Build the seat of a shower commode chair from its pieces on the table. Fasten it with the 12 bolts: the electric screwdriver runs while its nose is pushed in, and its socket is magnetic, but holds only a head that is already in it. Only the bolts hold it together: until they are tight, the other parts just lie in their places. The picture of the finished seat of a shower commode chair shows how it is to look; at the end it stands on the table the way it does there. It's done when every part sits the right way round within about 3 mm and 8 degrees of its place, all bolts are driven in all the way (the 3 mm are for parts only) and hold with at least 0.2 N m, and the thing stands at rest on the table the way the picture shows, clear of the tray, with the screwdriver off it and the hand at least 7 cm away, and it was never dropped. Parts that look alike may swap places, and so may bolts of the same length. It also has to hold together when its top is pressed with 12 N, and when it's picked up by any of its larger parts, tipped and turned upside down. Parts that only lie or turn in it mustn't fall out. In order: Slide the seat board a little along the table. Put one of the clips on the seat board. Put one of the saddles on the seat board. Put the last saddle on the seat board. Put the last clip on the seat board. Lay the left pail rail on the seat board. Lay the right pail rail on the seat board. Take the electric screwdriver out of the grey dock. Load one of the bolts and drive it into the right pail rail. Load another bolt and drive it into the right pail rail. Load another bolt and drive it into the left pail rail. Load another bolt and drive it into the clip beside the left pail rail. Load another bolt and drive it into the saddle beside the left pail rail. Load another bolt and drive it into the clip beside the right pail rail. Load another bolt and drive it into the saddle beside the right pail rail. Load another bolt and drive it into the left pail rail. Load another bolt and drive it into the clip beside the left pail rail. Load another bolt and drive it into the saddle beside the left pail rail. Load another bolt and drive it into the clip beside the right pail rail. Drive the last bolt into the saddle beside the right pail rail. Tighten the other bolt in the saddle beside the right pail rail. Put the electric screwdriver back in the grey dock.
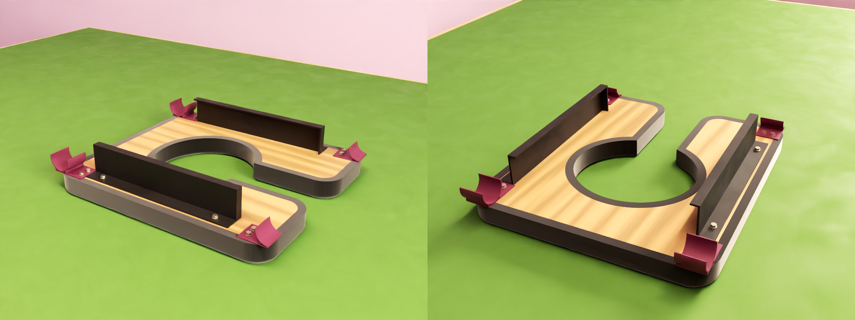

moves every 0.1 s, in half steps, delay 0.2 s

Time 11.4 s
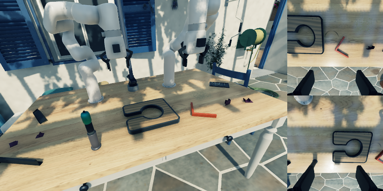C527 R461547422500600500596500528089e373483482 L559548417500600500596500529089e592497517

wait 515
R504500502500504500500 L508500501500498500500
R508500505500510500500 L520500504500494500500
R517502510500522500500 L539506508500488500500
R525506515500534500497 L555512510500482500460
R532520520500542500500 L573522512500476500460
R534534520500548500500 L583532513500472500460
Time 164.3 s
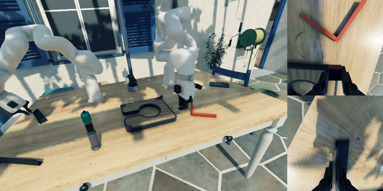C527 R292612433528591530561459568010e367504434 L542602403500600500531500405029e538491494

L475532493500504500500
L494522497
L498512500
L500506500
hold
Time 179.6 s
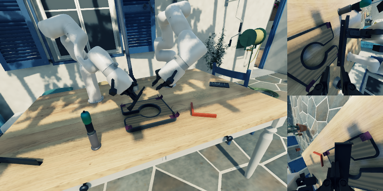C527 R485576393561578487424562521001e380486459 L509571411426567511434426510025e541487501

R536498498497492494500
R517498496498496496500
R504500496
hold
hold
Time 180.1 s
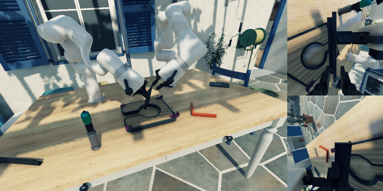C527 R497576394567574491427567511001e382488451 L509571411426567511434426510025e541487501

hold
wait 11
L496504502
L492508503
L483516504500500498500
L477524506
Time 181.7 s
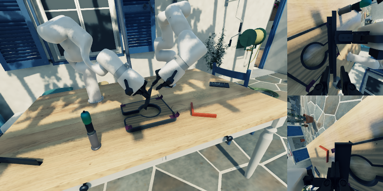C527 R497576393567574491427567511001e382488451 L509572411426567511434426510025e541487501

L471528507500500496500e484502500
L471530507
L473524505
L481522506500498498500
L486510500
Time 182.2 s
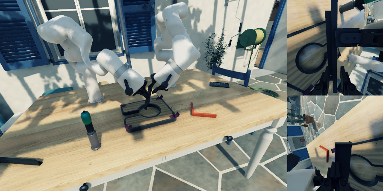C527 R497576393567574491427567511001e382488451 L502578413428568512432427510025e537488500

L492506501
hold
hold
L500500500500500500475
hold
hold
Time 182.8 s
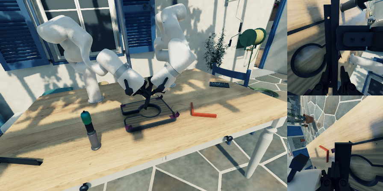C527 R497576393567574491427567511001e382488451 L500580413428569511432428509025e537488500

hold
hold
hold
hold
hold
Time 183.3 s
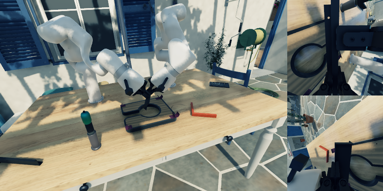C527 R497576393567574491427567511001e382488451 L500580413428569511432428509009e537488500

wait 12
R500500500500500500514
R500500500500500500508
hold
hold
hold
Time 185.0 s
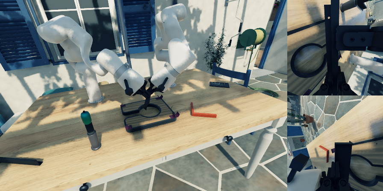C527 R497576393567574491427567511007e382488451 L500580413428569511432428509008e537488500

hold
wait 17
R498498500
R494492501
R484486500
R472474503
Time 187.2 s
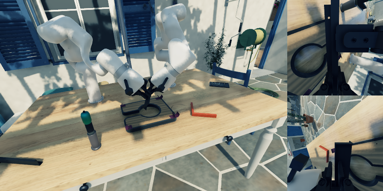C527 R496575393567574491427567511014e382488452 L500580413428569511432428509008e537488500

R456466501e454496533 L502500500500502498500
R439462501502500502500 L502500498498506496500
R422464497504502502500 L505502494495514489500
R410472498508506503500 L505504491492524483500
R400486493513512506511e436512549 L508508487491534475500
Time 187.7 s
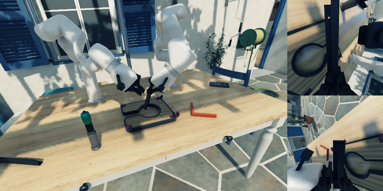C527 R483566394566575490427567512014e369487462 L500581412432572513430430514008e536489499

R396500493519516510500 L512518481489544469500
R396512493521520512500 L515528477486550466500
R398522493521524512500 L515536477481552468500
R397528489523526513500e484504538 L513538477477552469500
R397530487523526513500 L513540475473552471500
